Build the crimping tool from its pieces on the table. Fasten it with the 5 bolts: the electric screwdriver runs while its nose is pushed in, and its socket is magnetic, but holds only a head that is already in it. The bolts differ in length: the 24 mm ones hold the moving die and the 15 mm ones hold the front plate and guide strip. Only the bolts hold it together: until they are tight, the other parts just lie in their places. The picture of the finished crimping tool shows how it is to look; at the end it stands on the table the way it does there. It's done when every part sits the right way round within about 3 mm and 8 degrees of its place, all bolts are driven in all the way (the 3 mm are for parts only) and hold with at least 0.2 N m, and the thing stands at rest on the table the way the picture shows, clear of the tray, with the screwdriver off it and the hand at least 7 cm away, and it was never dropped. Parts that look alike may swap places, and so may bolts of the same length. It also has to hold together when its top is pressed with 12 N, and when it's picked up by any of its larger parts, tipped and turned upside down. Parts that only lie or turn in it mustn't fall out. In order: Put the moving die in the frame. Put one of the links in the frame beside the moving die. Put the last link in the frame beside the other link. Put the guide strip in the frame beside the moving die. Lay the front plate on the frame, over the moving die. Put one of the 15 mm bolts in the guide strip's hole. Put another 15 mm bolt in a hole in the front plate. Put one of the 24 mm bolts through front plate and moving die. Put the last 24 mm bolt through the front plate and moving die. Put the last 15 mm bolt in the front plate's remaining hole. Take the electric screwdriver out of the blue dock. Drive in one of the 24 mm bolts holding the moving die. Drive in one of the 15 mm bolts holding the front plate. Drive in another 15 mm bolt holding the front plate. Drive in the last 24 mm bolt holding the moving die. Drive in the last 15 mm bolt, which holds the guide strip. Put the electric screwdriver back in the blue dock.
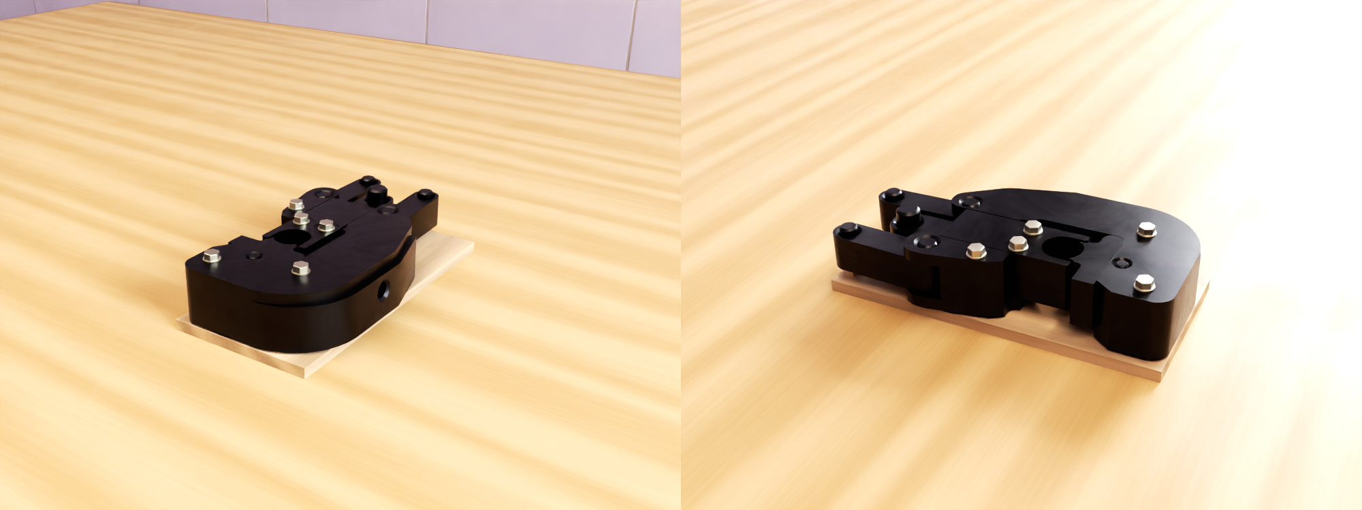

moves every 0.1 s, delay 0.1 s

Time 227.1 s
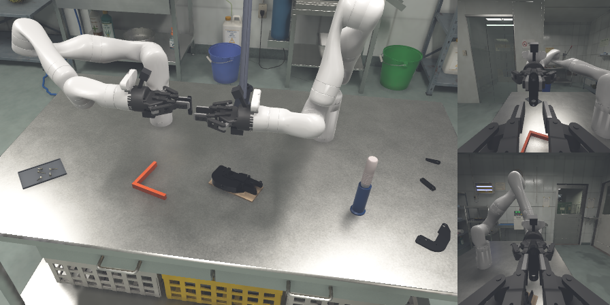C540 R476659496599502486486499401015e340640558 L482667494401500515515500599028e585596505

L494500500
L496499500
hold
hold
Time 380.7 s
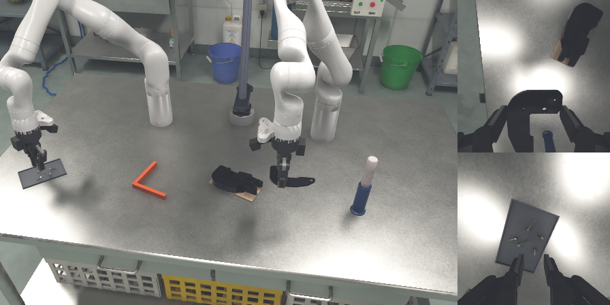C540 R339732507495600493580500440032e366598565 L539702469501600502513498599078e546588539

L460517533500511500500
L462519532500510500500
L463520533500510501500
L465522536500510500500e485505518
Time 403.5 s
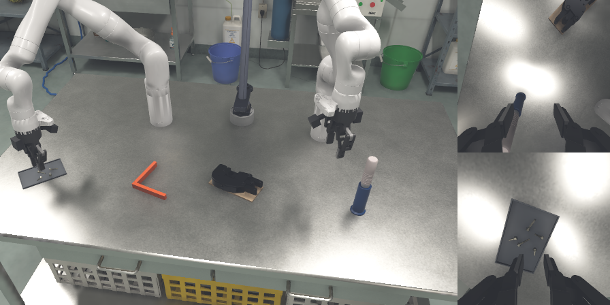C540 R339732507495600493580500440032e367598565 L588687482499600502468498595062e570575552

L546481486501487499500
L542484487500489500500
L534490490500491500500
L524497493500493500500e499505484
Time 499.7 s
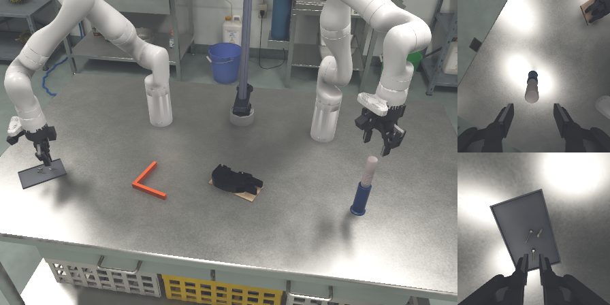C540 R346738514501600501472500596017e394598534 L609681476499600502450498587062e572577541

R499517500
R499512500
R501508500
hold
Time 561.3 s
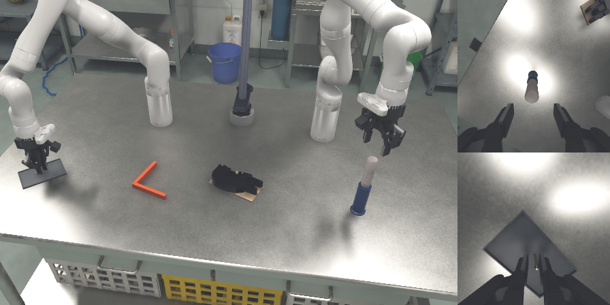C540 R341740512498600499484499401017e373599553 L609681476499600502450498587062e572577541

R500499500
hold
hold
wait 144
R500497500
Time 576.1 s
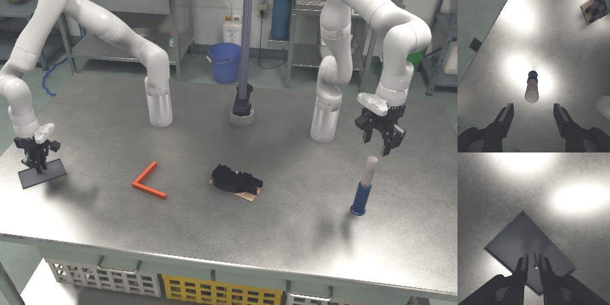C540 R341740512498600499484499401017e373599553 L609681476499600502450498587062e572577541

R500494501
R499489500500501500500
R500487501500502500500
R499486500500505500500
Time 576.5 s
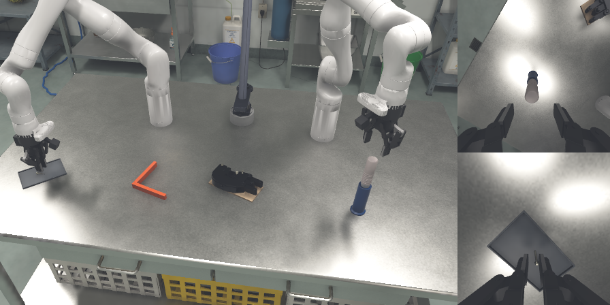C540 R341736513497600499482499402017e374597554 L609681476499600502451498587062e572577541

R499487500500509499500
R499492500500513499500
R498495499500516500500
R499498500500519499500
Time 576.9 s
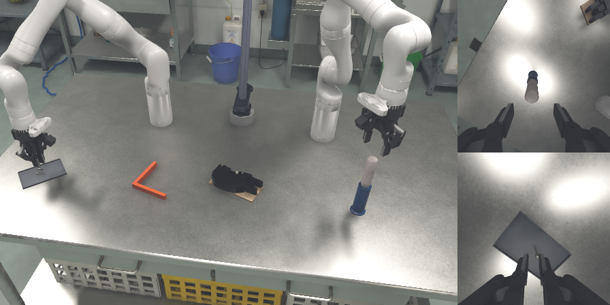C540 R341732513498600499466499406017e376595554 L609681476499600502450498587062e572577541

R498499500500520499515
R498499500500520499500
R499500499500519500500
R498499500501519500500
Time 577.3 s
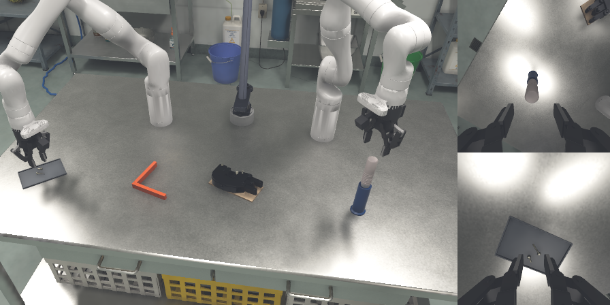C540 R340732512499600500440499420032e378595552 L609681476499600502450498587062e572577541

R498499500501519499500
R498499500500519499500
R499500500500519499500
R498499500500519500500
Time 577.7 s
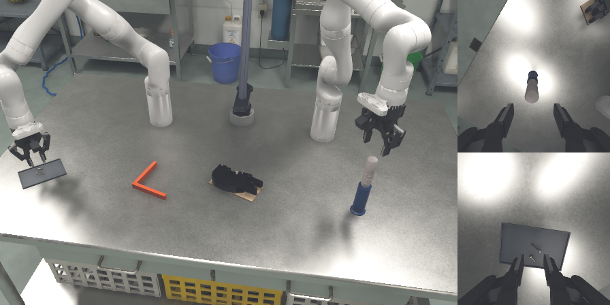C540 R340731512500600500420501439032e379595550 L609681476499600502450498587062e572577541

R498499500500520500500
R498500501501520500500
R499499500501519499500
R498499499500519499500
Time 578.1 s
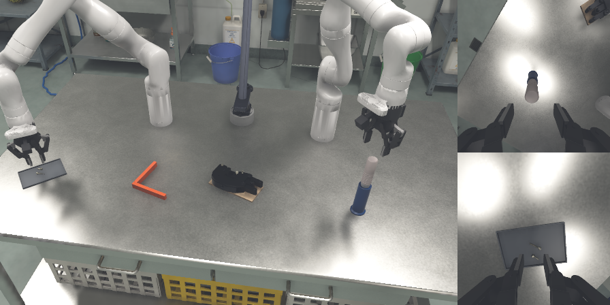C540 R340731512501600501407501464032e381596548 L609681476499600502451498587062e572577541

R498499500500519499500
R499500500501519500500
R498500500501519500500
R498499499500520499500
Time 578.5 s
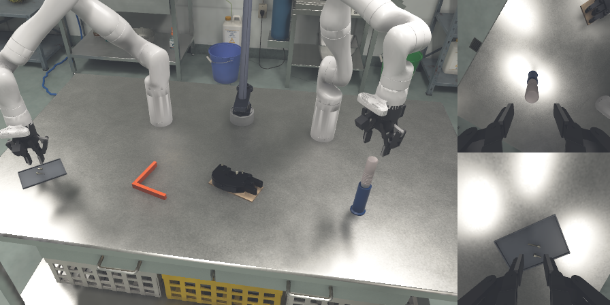C540 R340731511502600501400502492032e383596546 L609681476499600502451498587062e572577541

R498499500500520499500
R499499500501519499500
R499500501501519500500
R498499500501519500500
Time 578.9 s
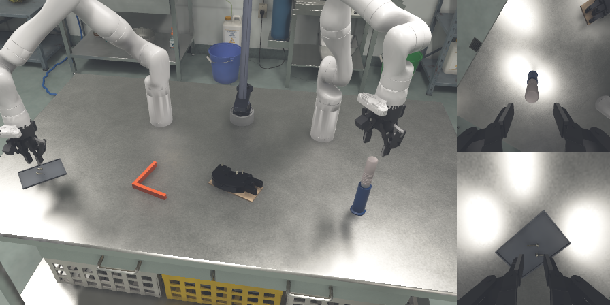C540 R339730511503600501402503520032e384597543 L609681476499600502450498587062e572577541

R498499500501519499500e506503491
R498499500501519499500
R498500500501520500500
R499500499501520500500
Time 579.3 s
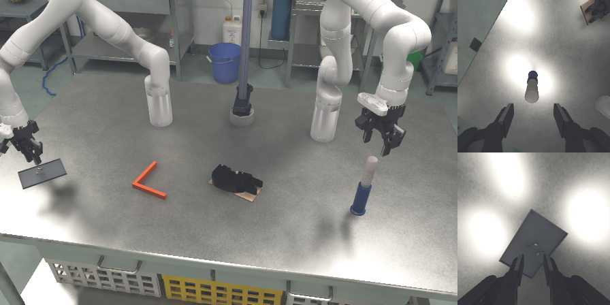C540 R338730510505600501412504547032e386598540 L609681476499600502450498587062e572577541

R499499500501519499500
R498499500501519499500
R497499500501519500500
R499500500501519500500
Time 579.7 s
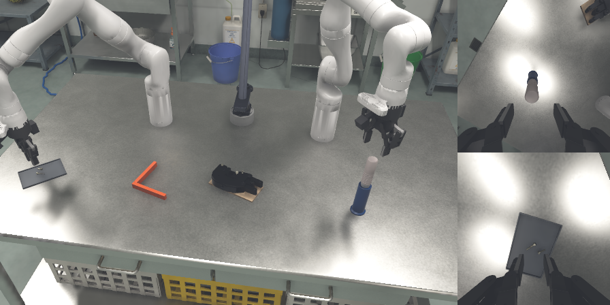C540 R337729510506600500429504570032e387599538 L609681476499600502450498587062e572577541

R499499500501519500500
R498499501501520499500
R498499500501520499500
R499500500501519499500
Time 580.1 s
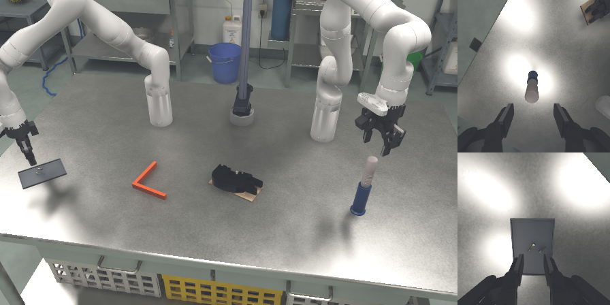C540 R336729509507600500452503587032e388600535 L609681476499600502450498587062e572577541

R499499499501519500500
R498499500502519500500
R498499499501519499500
R499501500501519499500
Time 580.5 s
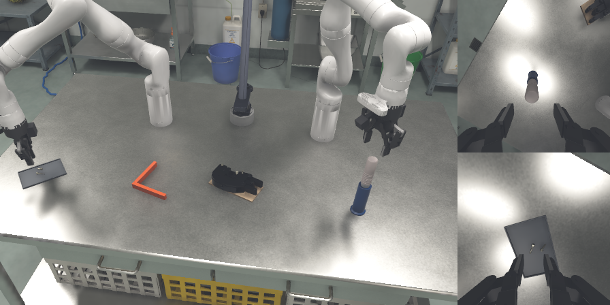C540 R336729509507600500477502597032e389601533 L609681476499600502451498587062e572577541

R498502501501518500500
R499504500501514500500
R498507500501511499500
R499507499501507499500
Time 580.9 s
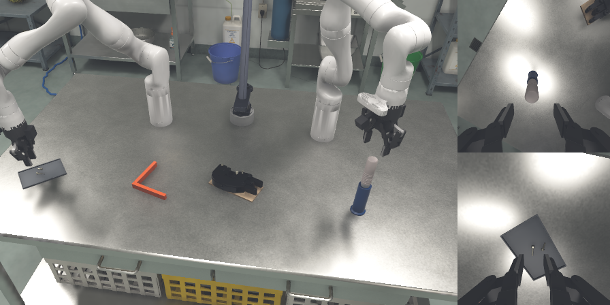C540 R335730508508600499499501600032e390603531 L609681476499600502450498587062e572577541

R499507500
R500504501500501500500
hold
hold
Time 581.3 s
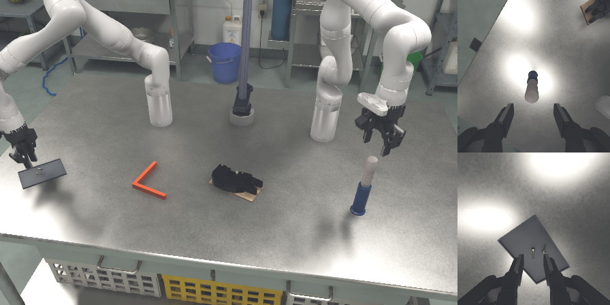C540 R334732509508600500502500600032e389605530 L609681476499600502451498587062e572577541

hold
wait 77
R500502500500500500485
R500507500
R500512500
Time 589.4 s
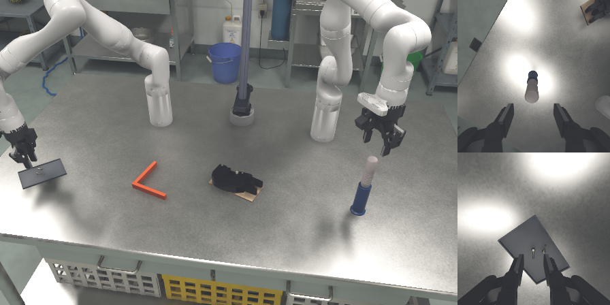C540 R334733508508600499502500600028e389605529 L609681476499600502450498587062e572577541

R500516500
R500517499
R500518500
R499514500
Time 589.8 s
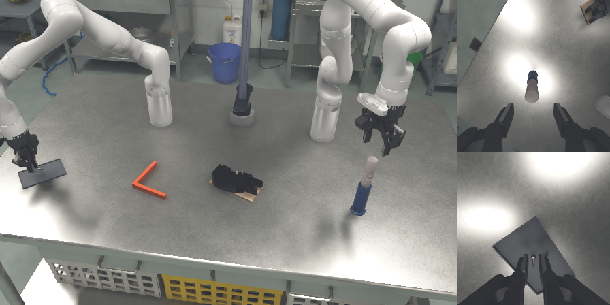C540 R334740508509600500502500600017e386609527 L609681476499600502451498587062e572577541

R499508500
R500505500
hold
hold
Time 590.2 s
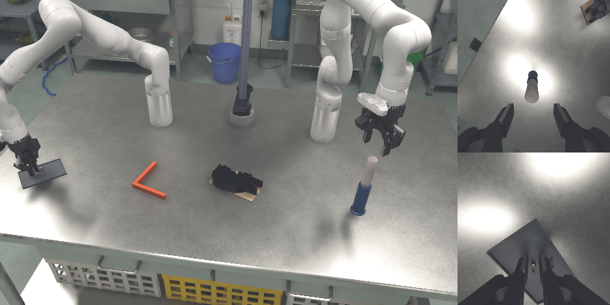C540 R334743508508600500502500600017e385610527 L609681476499600502450498587062e572577541

R501500499500500500483
hold
hold
hold
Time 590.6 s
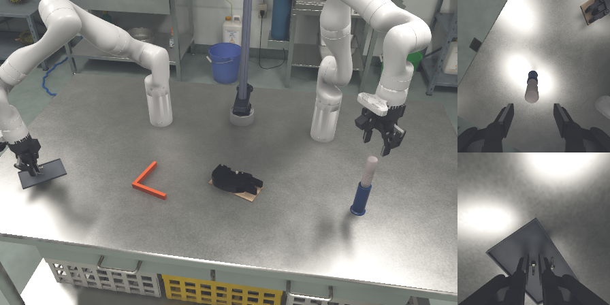C540 R334743508508600500502500600008e385610527 L609681476499600502451498587062e572577541

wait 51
R500499500
R500497500
R500494500
R500489500500499500500
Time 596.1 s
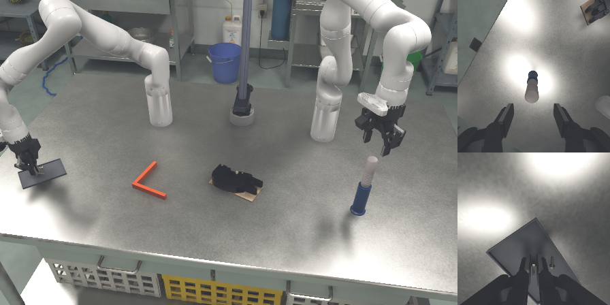C540 R334742508508600500502500600008e386609527 L609681476499600502450498587062e572577541

R502485500
R506482499500496499500
R512483499501493498500
R519486498501488496500
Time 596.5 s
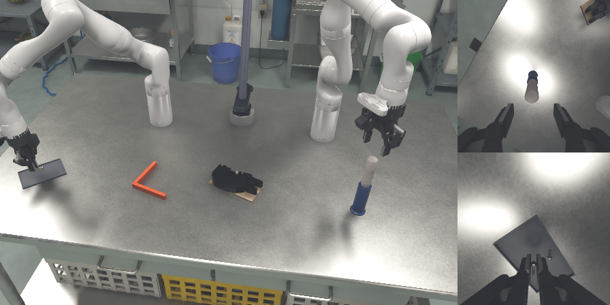C540 R336736508509600500498500600008e389605529 L609681476499600502450498587062e572577541

R524488497501485494500
R528490497500483493500
R530491497500482493500
R531492497500481492500e507495501
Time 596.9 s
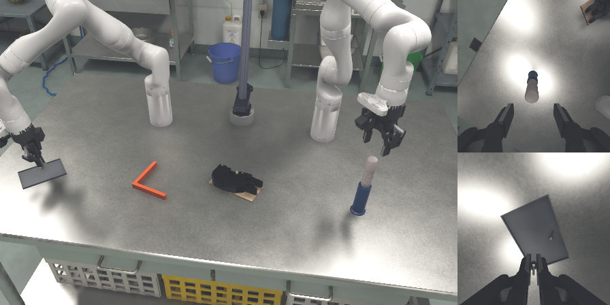C540 R347731508517599503477501597008e391602531 L609681476499600502451498587062e572577541

R530493496499481492500
R530494497499481492500
R530493498498482492500
R530492497498482492500
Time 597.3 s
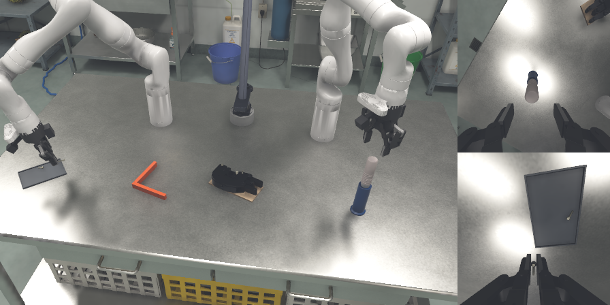C540 R360728507525596508451505587008e393600532 L609681476499600502451498587062e572577541

R530493497498482491500
R531493496497482491500
R530494497496482491500
R530493497496483491500
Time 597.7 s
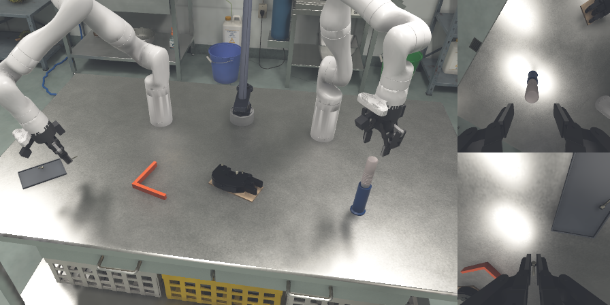C540 R373724506534593512431515571008e394598534 L609681476499600502451498587062e572577541

R530494498496483490500
R530494497495483490500
R530494497495483490500
R531495497495483490500
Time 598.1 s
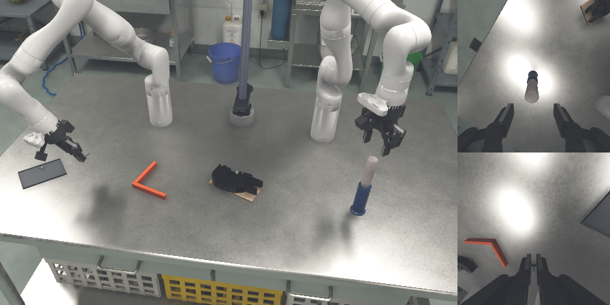C540 R386722506543589516419530550008e393598535 L609681476499600502450498587062e572577541

R531495497494483490500
R530496497493484490500
R530496497493485490500
R530496497493485490500
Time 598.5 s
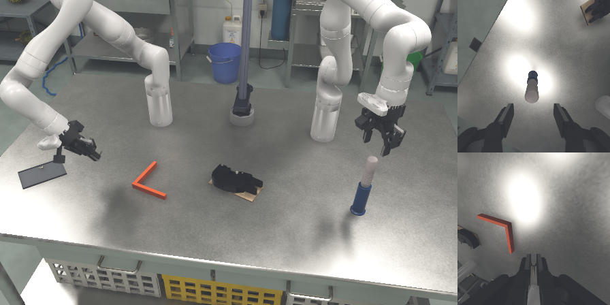C540 R399719505550584520414544527008e393598535 L609681476499600502451498587062e572577541

R530497497493484489500
R529497497492485489500
R530497497492485489500
R530496497491486489500
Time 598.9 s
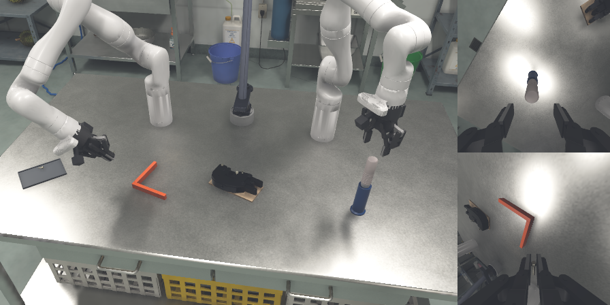C540 R411718505557578524419559502008e391600534 L609681476499600502451498587062e572577541

R531497497491486489500
R530497497491486489500
R531498497491486488500e498507493
R531498497490487488500
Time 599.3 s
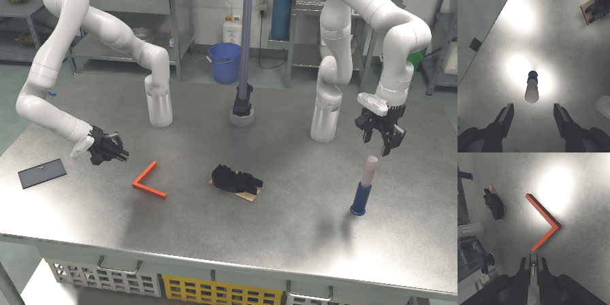C540 R424716504564572527431569478008e390602532 L609681476499600502450498587062e572577541

R530499497490488488500
R530498496489488488500
R530498497489488488500
R530498497489488488500
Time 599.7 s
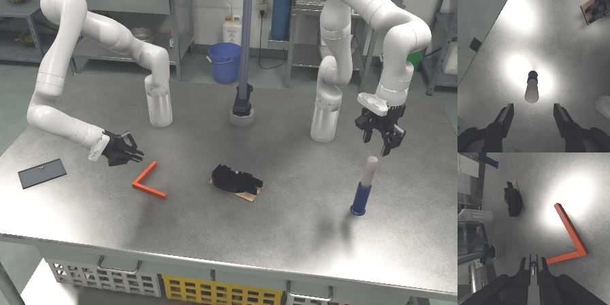C540 R436716504570564530450575456008e388606529 L609681476499600502450498587062e572577541

R529499497489489488500
R529500497488489488500
R530501497488490488500
R531501497488490487500
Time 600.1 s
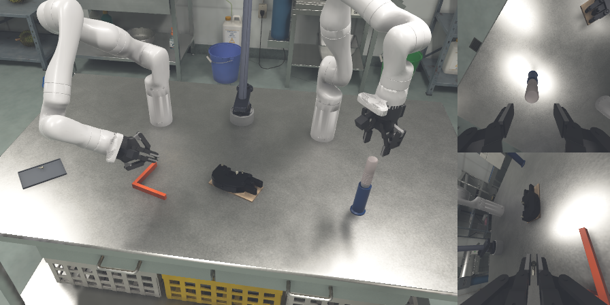C540 R448715503576557532472573437008e385611526 L609681476499600502450498587062e572577541

R530501497488490487500
R529501496487491487500
R529501497487491487500
R530501497487492488500
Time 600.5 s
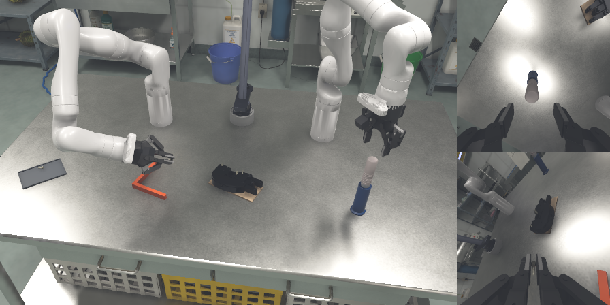C540 R460716502581548534495563423008e382620521 L609681476499600502451498587062e572577541

R530501496487493488500
R530501496486493487500
R529502496486493487500
R529502497486493487500
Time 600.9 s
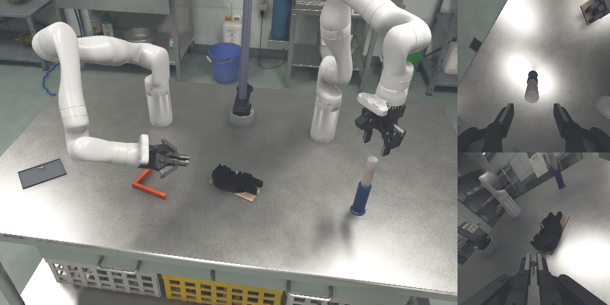C540 R473717501585539536515546413008e380629516 L609681476499600502450498587062e572577541

R530503498486494487500
R530503498486495487500e500527487
R530503498486495487500
R528504497487495487500
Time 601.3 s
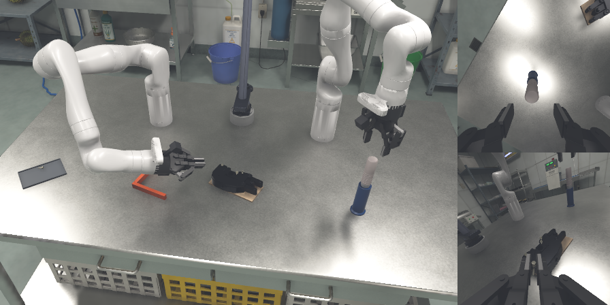C540 R485719500588530537530524408008e380640511 L609681476499600502450498587062e572577541

R526507497488496488500
R521510497490498490500
R516511499492498493500
R508510499495499496500
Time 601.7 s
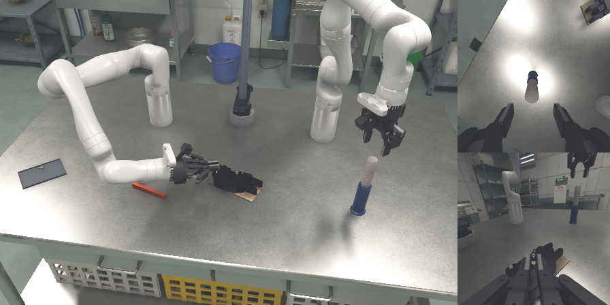C540 R495722499590522538538503407008e381653506 L609681476499600502451498587062e572577541

R504508500
R500506500
R500503500
hold
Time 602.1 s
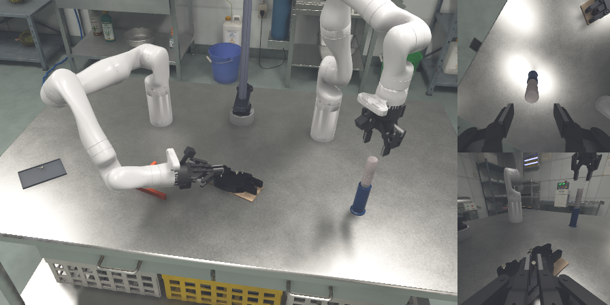C540 R497725499590521538538500408008e381656505 L609681476499600502450498587062e572577541

hold
hold
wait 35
R504500501
R508500503
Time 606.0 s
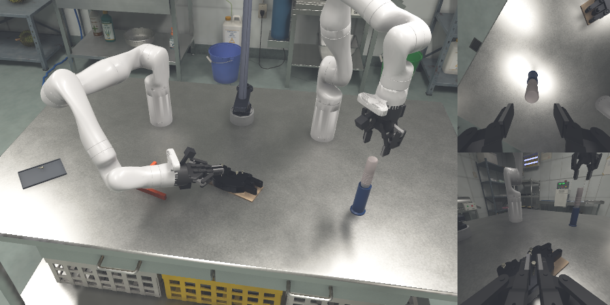C540 R497725499590521537538500408008e381656505 L609681476499600502450498587062e572577541

R515500507499500500500
R518501508
R520502508
R517503507
